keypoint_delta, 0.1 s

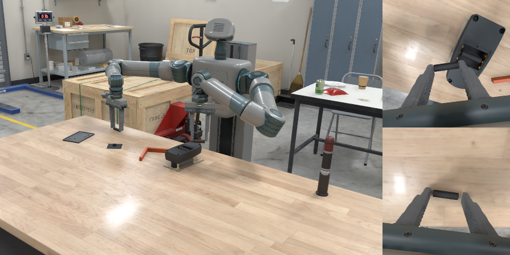R -384 708 2129, 0 100 0, -73 0 68, 64. L 55 601 1697, 1 100 -2, -99 1 14, 51. Camera 730, 1 31 95, 100 -3 0

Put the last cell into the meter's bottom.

L480497508509501513489501488
